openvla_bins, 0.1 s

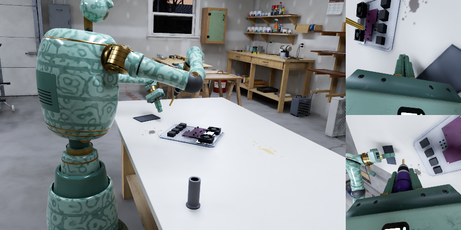R 35 -153 1611, -38 71 59, 58 68 -45, 32. L -79 -30 1788, 32 91 -28, -77 42 48, 2. Base. Camera 557, 4 -96 -28

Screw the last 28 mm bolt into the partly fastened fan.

128 128 128 128 128 128 0 131 128 123 114 105 131 1 128 128 128
